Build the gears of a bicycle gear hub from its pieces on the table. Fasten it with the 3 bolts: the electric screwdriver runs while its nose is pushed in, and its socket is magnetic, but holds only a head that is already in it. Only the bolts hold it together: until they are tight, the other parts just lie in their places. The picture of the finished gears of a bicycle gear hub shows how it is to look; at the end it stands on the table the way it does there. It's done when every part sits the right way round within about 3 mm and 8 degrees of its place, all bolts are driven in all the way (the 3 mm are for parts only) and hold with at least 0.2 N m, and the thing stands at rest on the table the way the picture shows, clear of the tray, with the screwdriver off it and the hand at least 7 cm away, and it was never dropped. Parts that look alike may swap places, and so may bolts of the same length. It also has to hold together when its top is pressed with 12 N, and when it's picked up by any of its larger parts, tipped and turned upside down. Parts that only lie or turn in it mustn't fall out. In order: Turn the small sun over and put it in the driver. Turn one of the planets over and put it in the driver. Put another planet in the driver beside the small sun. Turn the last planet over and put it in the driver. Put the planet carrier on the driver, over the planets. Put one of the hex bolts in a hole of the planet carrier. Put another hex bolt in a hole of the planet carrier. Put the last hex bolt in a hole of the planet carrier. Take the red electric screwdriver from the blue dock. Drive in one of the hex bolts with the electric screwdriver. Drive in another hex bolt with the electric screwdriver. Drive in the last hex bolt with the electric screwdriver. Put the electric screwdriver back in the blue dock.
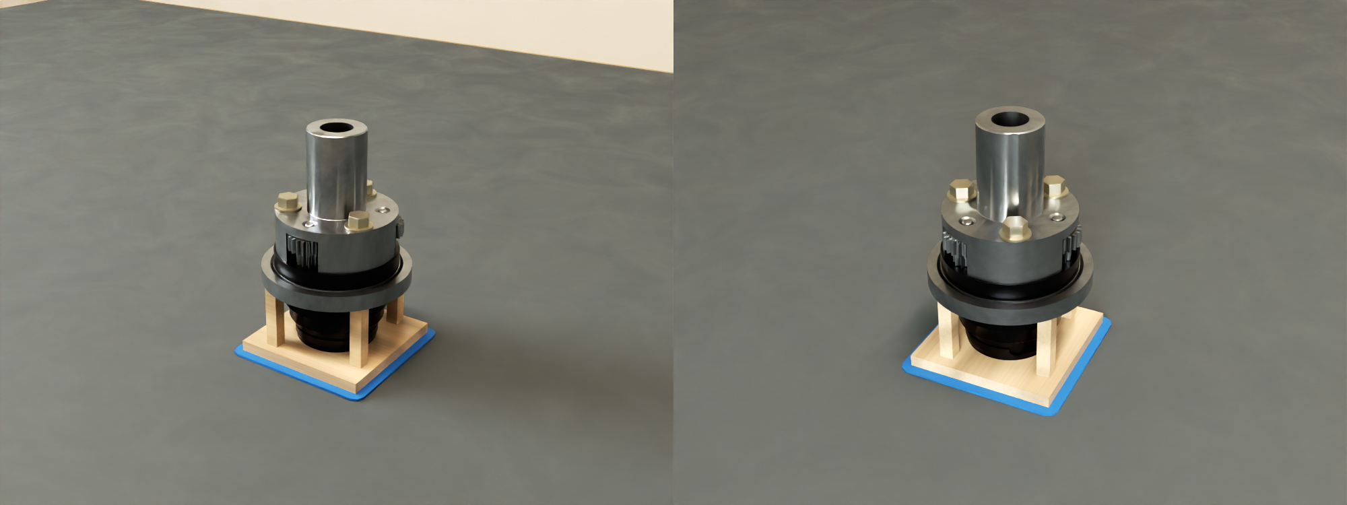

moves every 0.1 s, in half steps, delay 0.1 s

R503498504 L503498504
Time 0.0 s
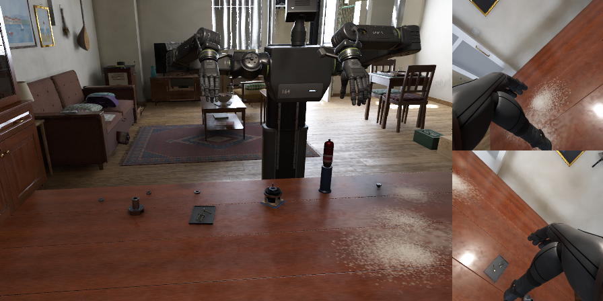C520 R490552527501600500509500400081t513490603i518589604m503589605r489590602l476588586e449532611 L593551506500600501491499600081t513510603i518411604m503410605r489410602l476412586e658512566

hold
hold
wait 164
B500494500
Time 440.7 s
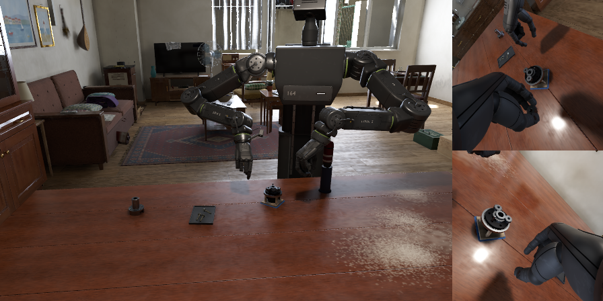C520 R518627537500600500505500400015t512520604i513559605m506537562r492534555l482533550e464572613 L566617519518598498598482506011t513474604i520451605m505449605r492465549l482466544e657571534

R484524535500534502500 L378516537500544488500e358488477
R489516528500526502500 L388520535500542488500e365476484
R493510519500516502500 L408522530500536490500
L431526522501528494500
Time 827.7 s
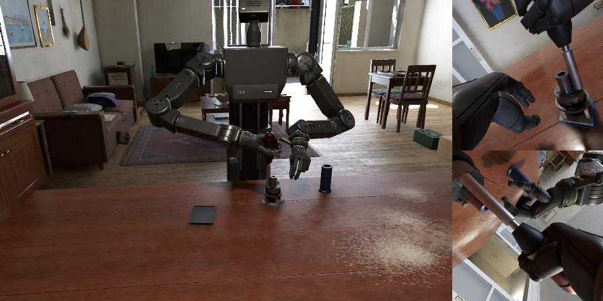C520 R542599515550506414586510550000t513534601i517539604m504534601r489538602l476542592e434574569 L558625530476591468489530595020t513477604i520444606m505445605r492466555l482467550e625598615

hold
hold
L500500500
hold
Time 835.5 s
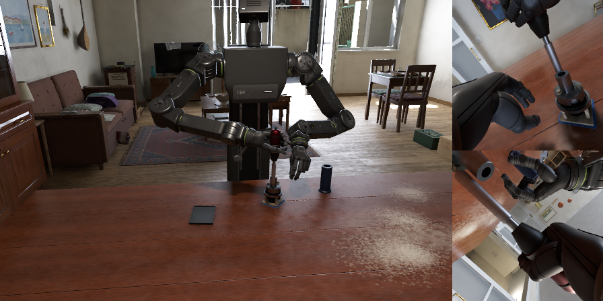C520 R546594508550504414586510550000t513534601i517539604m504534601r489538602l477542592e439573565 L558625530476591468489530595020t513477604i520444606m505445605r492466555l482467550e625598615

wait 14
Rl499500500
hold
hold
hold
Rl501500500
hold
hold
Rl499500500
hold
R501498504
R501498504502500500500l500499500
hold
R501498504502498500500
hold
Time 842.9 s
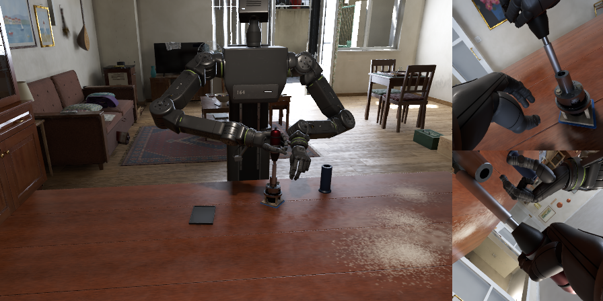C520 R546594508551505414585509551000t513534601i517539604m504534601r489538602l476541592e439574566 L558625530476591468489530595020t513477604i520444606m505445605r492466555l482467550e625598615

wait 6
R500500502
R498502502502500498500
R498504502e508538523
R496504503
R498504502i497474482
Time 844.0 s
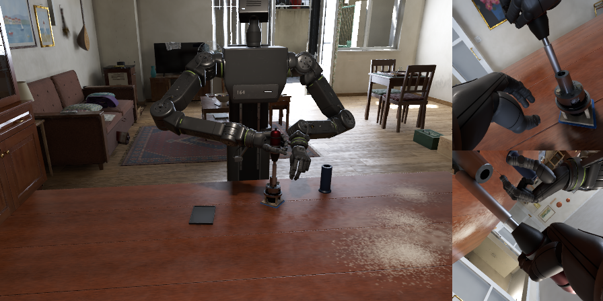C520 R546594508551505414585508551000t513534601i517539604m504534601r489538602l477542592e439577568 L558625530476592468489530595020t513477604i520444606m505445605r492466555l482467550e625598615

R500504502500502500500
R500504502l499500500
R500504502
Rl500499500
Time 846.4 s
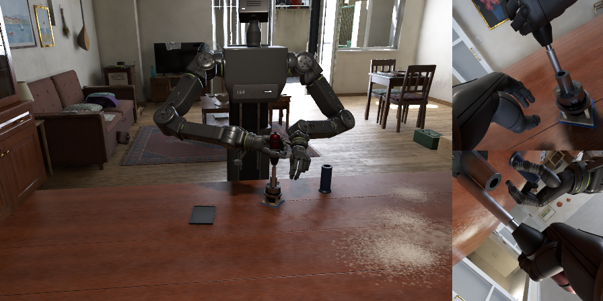C520 R546598508551505414586508551000t513534601i517539604m504534601r489538602l476542592e441584572 L558625530476591468489530595020t513477604i520444606m505445605r492466555l482467550e625598615

hold
hold
Rt505522490
R501506506
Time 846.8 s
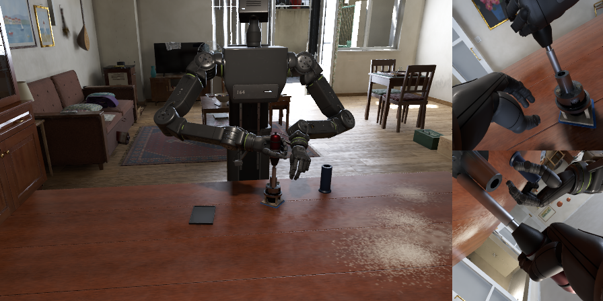C520 R546598508550505414586508551000t514535601i518540604m504534601r489538602l476543592e442584572 L558625530476591468489530595020t513477604i520444606m505445605r492466555l482467550e625598615

hold
R501504504
hold
R500504502
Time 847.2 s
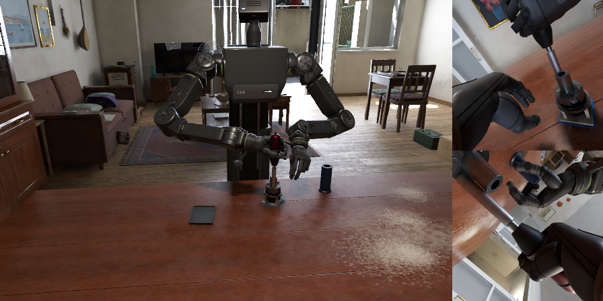C520 R546598508550505414586508551000t513535601i518540604m504534601r489538602l476543592e442585573 L558625530476591468489530595020t513477604i520444606m505445605r492466555l482467550e625598615

R501506504
R501508504
hold
hold
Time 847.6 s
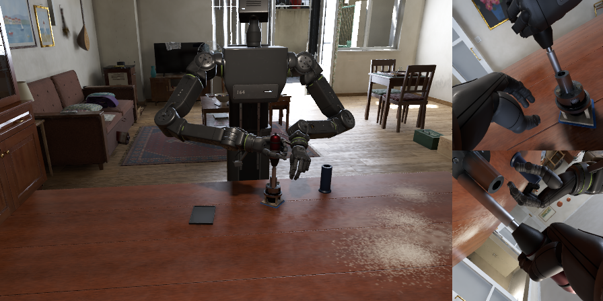C520 R546599508550506414586508551000t513535601i518540604m504534601r489538602l476543592e442585573 L558625530476591468489530595020t513477604i520444606m505445605r492466555l482467550e625598615

hold
R501504506
R501504506
hold
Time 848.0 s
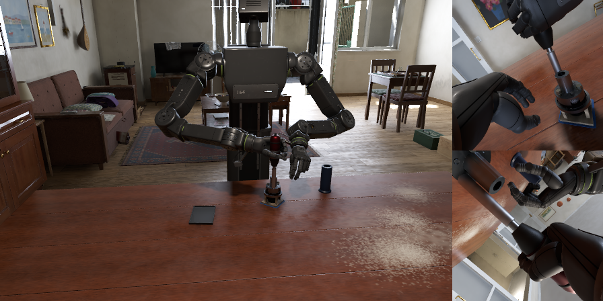C520 R546599508550506414586508551000t513535601i518540604m504534601r489538602l476543592e442585573 L558625530476591468489530595020t513477604i520444606m505445605r492466555l482467550e625598615

hold
hold
hold
hold
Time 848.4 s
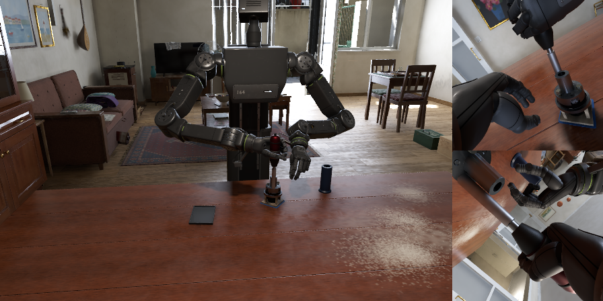C520 R546599508550506414586508551000t513535601i517540604m504533601r489538602l476543592e442586573 L558625530476591468489530595020t513477604i520444606m505445605r492466555l482467550e625598615

hold
hold
hold
hold
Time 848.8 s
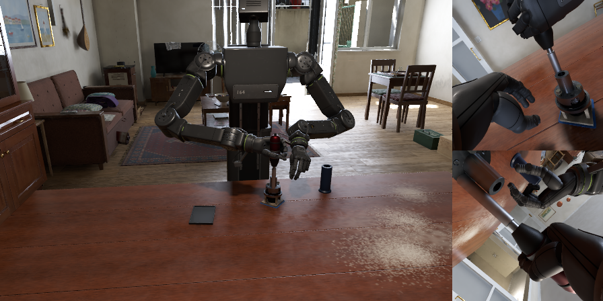C520 R546599508550506414586508551000t513535601i517540604m504533601r489538602l476543592e442586574 L558625530476591468489530595020t513477604i520444606m505445605r492466555l482467550e625598615

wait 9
R501502504
R501500504
R501496504
R501494504
R501492504
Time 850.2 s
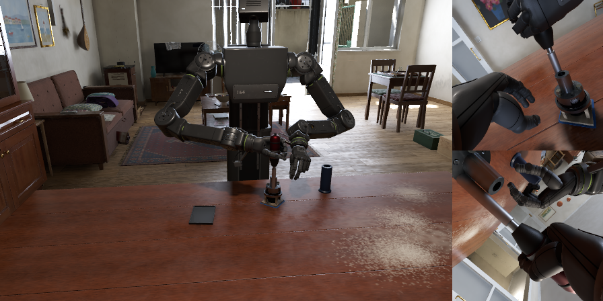C520 R546599508550506414586508551000t513535601i517540604m504533601r489538602l476543592e442585573 L558625530476591468489530595020t513477604i520444606m505445605r492466555l482467550e625598615

R501490504
R501490504
R501488504
R501484504l499500500
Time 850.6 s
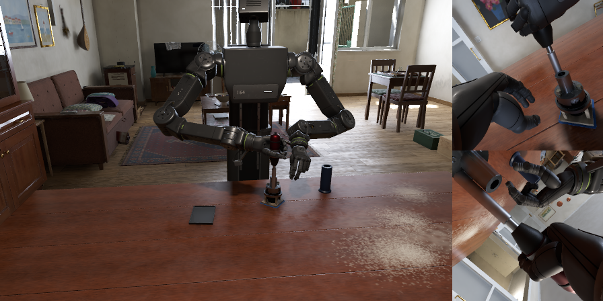C520 R546598508550505414586508551000t514535601i517540604m504533601r489538602l477543592e441583572 L558625529476592468489530595020t513477604i520444606m505445605r492466555l482467550e625598615

R501480504
R499482504
R500484502
R500488502l501499500
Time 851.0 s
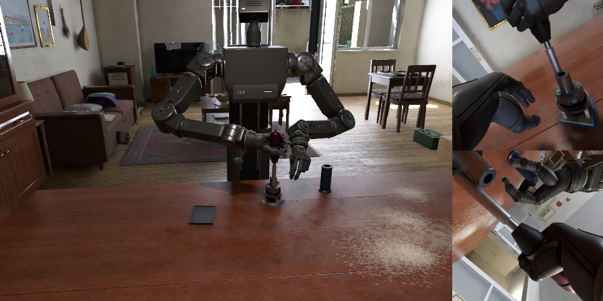C520 R546595508550504414586508551000t514535601i517540604m504533601r489538602l476543592e440580570 L558625530476591468489530595020t513477604i520444606m505445605r492466555l482467550e625598615

R500492502
R498494502
hold
hold
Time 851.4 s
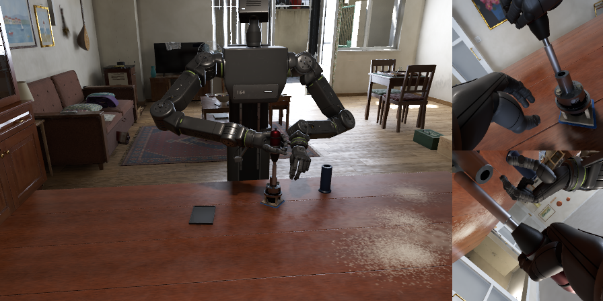C520 R546594508550505414586508551000t514535601i517540604m504533601r489538602l477543592e439577568 L558625530476591468489530595020t513477604i520444606m505445605r492466555l482467550e625598615

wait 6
R502496500
R508494497
R516490497
R522490498e515466469
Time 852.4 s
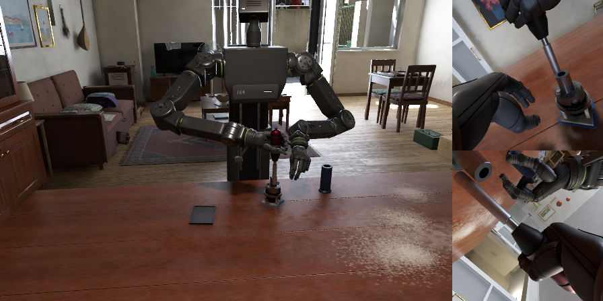C520 R547594508550505414586508551000t514535601i517539604m504533601r489538602l477543592e439576567 L558625530476591468489530595020t513477604i520444606m505445605r492466555l482467550e625598615

R527490506e518452460
R529494515e518450460
R525496528e514452465
R518498533e510460474
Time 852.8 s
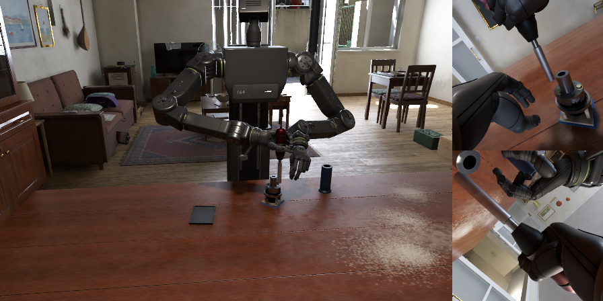C520 R551593509550504414586508551000t514535601i517539604m504533601r489538602l477543592e442570562 L558625530476592468489530595020t513477604i520444606m505445605r492466555l482467550e625598615

R506500535
R497502531
R492502522e492492501
R490504514
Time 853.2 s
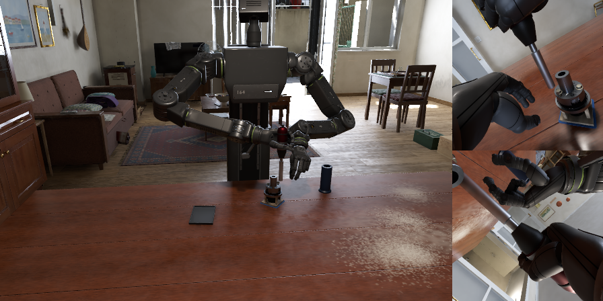C520 R552593514550505414586508550000t514535601i517539604m504533601r489538602l477543592e443565559 L559625530476591468489530595020t513477604i520444606m505445605r492466555l482467550e625598615

R491502510
R493502507
R495500505l499500500
hold
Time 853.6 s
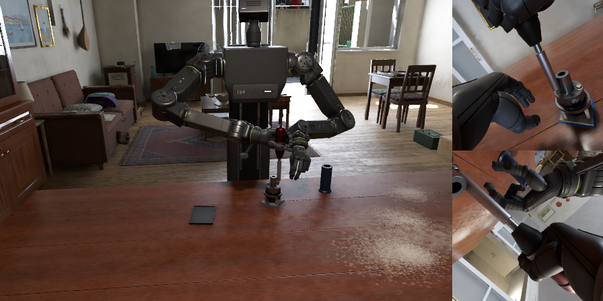C520 R551594515550505414586508551000t514535601i517539604m504533601r489538602l477543592e441565560 L558625530476591468489530595020t513477604i520444606m505445605r492466555l482467550e625598615

Rt504522490l500499500
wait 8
Rl501499500
hold
Rl501498499
hold
hold
Rl500501500
hold
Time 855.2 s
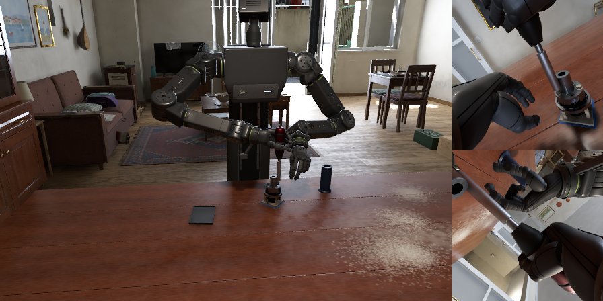C520 R551594515550505414586508551000t513535601i517539604m504533601r489538602l477542592e441565560 L558625530476591468489530595020t513477604i520444606m505445605r492466555l482467550e625598615

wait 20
Rt505522490l499500500
hold
hold
Rl501499500
hold
hold
hold
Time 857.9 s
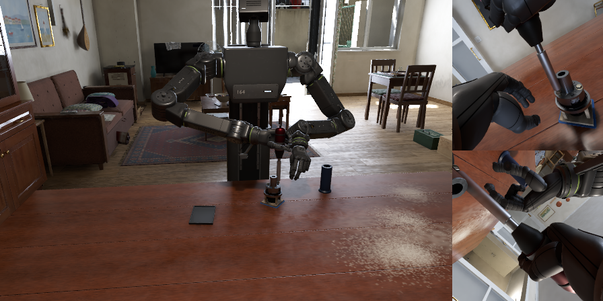C520 R551594515550505414586508551000t513534601i517539604m504533601r489538602l476543592e441565560 L558625530476591468489530595020t513477604i520444606m505445605r492466555l482467550e625598615

hold
Rl500499500
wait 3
Rl501498499
hold
hold
R501498504502500502500l499500500
hold
R503500504
Rl501500500
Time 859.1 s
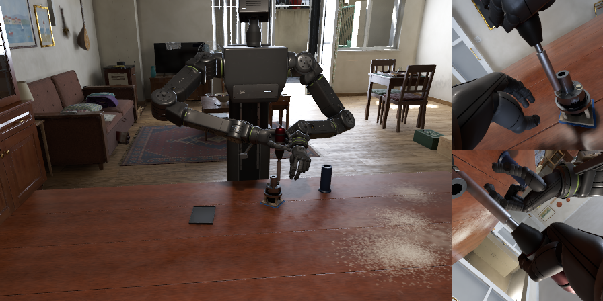C520 R551594515550505414586508551000t513534601i517539604m504533601r489538602l476542592e441565560 L558625530476591468489530595020t513477604i520444606m505445605r492466555l482467550e625598615

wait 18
Rl499500500
hold
Rl500499500
hold
hold
hold
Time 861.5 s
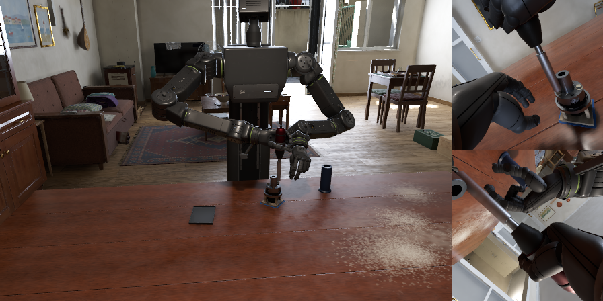C520 R551594515550506414586508551000t513534601i517539604m504533601r489538602l476543592e441565560 L558625530476591468489530595020t513477604i520444606m505445605r492466555l482467550e625598615

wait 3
Rl501499500
hold
hold
Rl501498499
hold
hold
Rl500500501
hold
Rl501499500
Rl502496498
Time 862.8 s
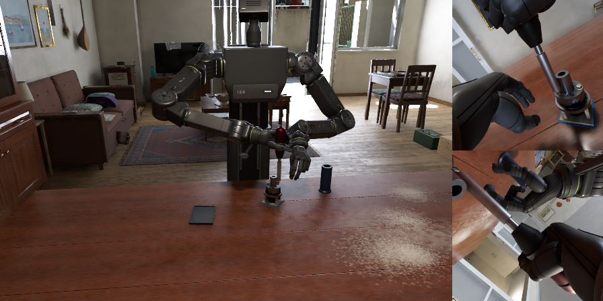C520 R551594515550506414586508551000t514534601i517539604m504533601r489538602l475543593e441565560 L558625530476591468489530595020t513477604i520444606m505445605r492466555l482467550e625598615

Rl503496498
Rl501498499
Ri497473482l500501500
hold
Ri497474483
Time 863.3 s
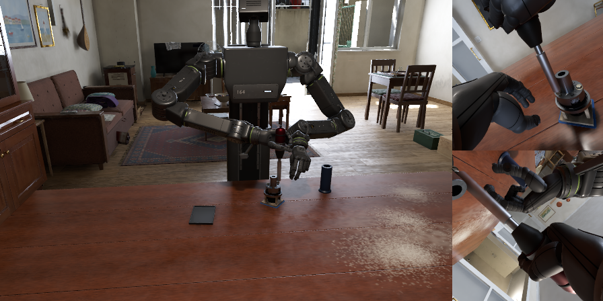C520 R551594515550506414586508551000t514534601i517539604m504533601r489538602l476541592e441565560 L558625530476591468489530595020t513477604i520444606m505445605r492466555l482467550e625598615

hold
hold
hold
Rt504522490
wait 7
R500500502
R498502502
R498504502
R498506502
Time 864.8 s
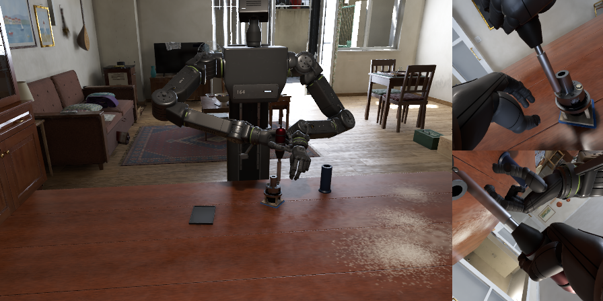C520 R551595515550506414586508551000t514535601i517540604m504533601r489538602l476542592e441565560 L558625530476591468489530595020t513477604i520444606m505445605r492466555l482467550e625598615

R500504502
R501504504
R501504504500498500500
R501506504
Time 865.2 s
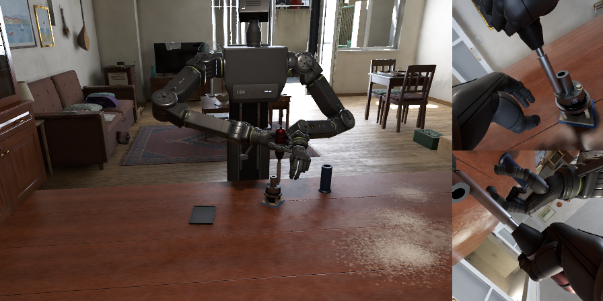C520 R551595515550506414586508551000t513535601i517539604m504533601r489538602l476542592e441566560 L558625530476591468489530595020t513477604i520444606m505445605r492466555l482467550e625598615

hold
hold
R500504502e502506500
hold
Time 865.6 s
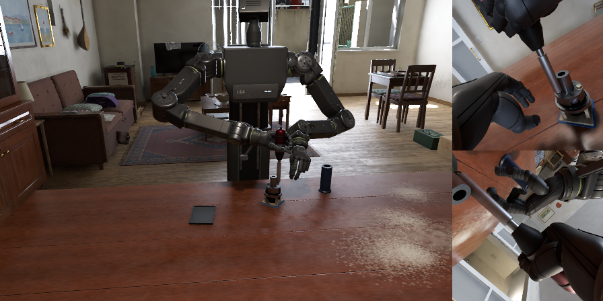C520 R551596515551506414585508551000t513535601i517539604m504533601r489538602l476542592e441567560 L558625530476591468489530595020t513477604i520444606m505445605r492466555l482467550e625598615

R500500502
R499502504
hold
hold
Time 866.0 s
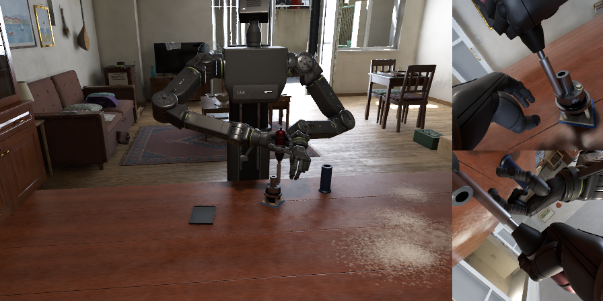C520 R551597515551506414585508551000t513535601i517539604m504533601r489538602l476542592e441567560 L558625530476591468489530595020t513477604i520444606m505445605r492466555l482467550e625598615

R500502502
R500504502
R500504502
R500504502
R498504502
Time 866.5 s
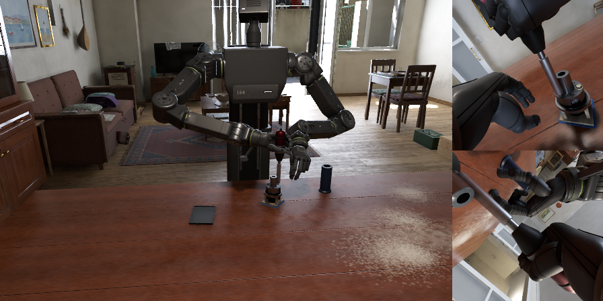C520 R551597515551506414585508551000t513535601i517539604m504533601r489538602l476542592e441567561 L558625530476591468489530595020t513477604i520444606m505445605r492466555l482467550e625598615

R498506502
hold
R500506502
hold
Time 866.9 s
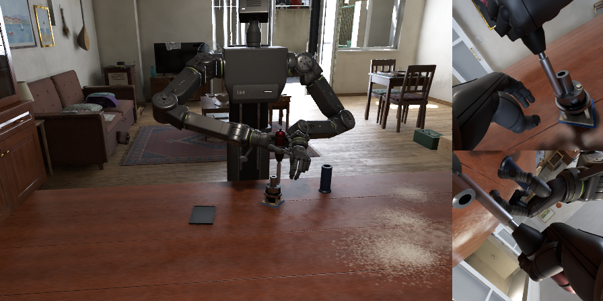C520 R551597515551506414585508552000t513535601i517539604m504533601r489538602l476542592e441568561 L558625530476591468489530595020t513477604i520444606m505445605r492466555l482467550e625598615

R500506502
hold
R499506504
hold
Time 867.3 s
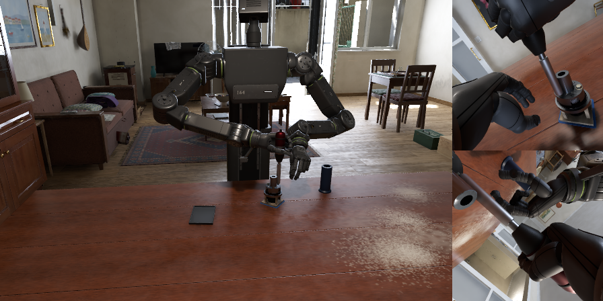C520 R551598515551506414585508552000t513535601i517539604m504533601r489538602l476542592e442568561 L558625530476591468489530595020t513477604i520444606m505445605r492466555l482467550e625598615

hold
R501506504
R500508502
hold
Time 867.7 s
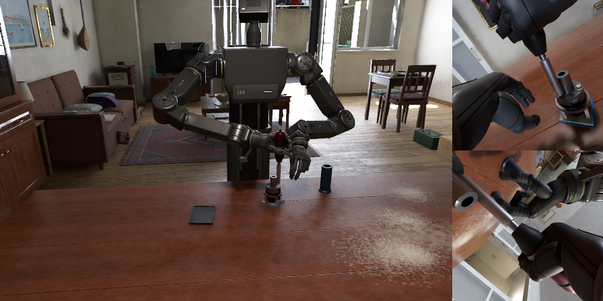C520 R551598515551506414585508552000t513535601i517539604m504533601r489538602l476542592e442569561 L558625530476591468489530595020t513477604i520444606m505445605r492466555l482467550e625598615

hold
R501508504
hold
R501508504
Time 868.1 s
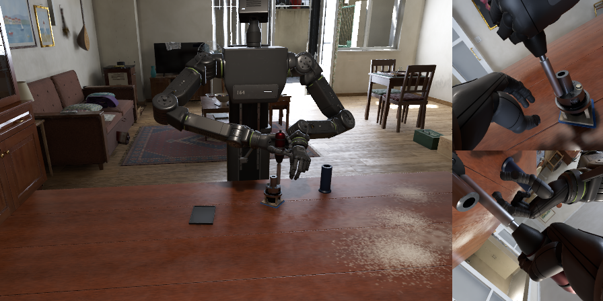C520 R551599515551506414585508551000t513535601i517539604m504533601r489538602l476542592e442569561 L558625530476591468489530595020t513477604i520444606m505445605r492466555l482467550e625598615

Rl501500500
hold
hold
hold
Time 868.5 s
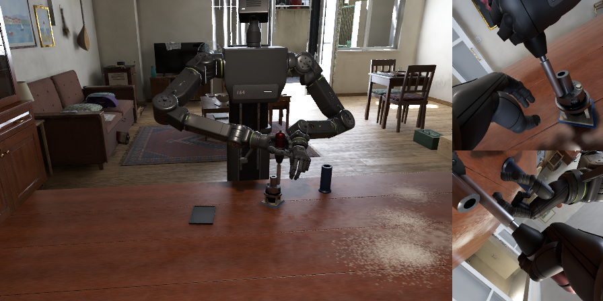C520 R551599515551507414585508551000t513535601i517539604m504533601r489538602l476543592e442569561 L558625530476591468489531595020t513477604i520444606m505445605r492466555l482467550e625598615

hold
hold
hold
hold
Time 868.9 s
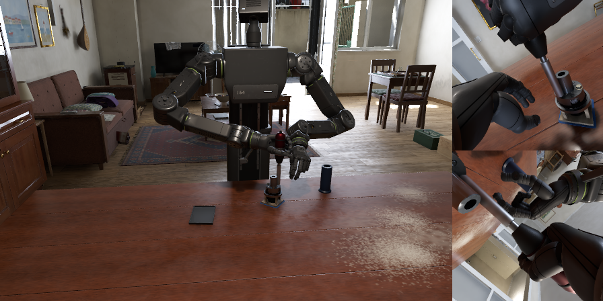C520 R551599515551507414585508551000t513535601i517539604m504533601r489538602l477543592e442570561 L558625530476591468489530595020t513477604i520444606m505445605r492466555l482467550e625598615

hold
hold
hold
hold
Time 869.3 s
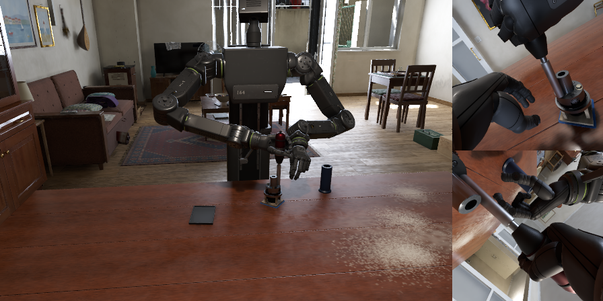C520 R551599515551506414585508551000t513535601i517539604m504533601r489538602l477543592e442570562 L558625530476591468489530595020t513477604i520444606m505445605r492466555l482467550e625598615

hold
Rt505522490
hold
hold
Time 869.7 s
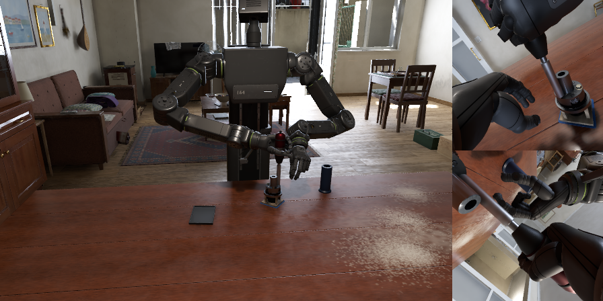C520 R551599515551506414585508552000t513535601i517539604m504533601r489538602l477543592e442570562 L558625530476591468489530595020t513477604i520444606m505445605r492466555l482467550e625598615

Rl500499500
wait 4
R501500504
R501498504
R501494504
R501492504
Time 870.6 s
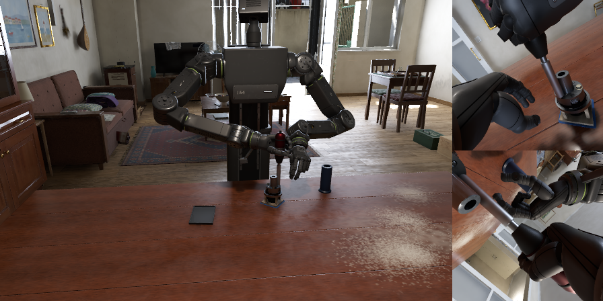C520 R551599515551507414585508551000t513535601i517539604m504533601r489538602l476543592e442569561 L558625530476591468489530595020t513477604i520444606m505445605r492466555l482467550e625598615

R500490502
R500488502
R499488504
R499484504
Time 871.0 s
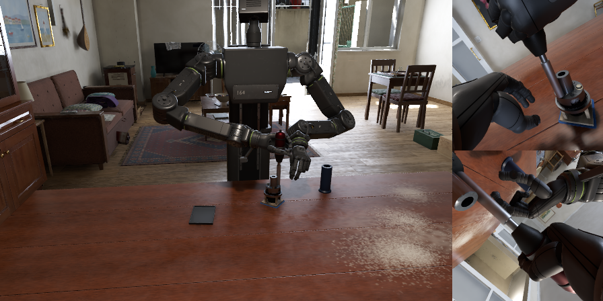C520 R551598515551506414585508552000t514534601i517539604m504533601r489538602l476543592e441569561 L558625529476592468489530595020t513477604i520444606m505445605r492466555l482467550e625598615

R499484504
R500486502
R500486502
R502486500
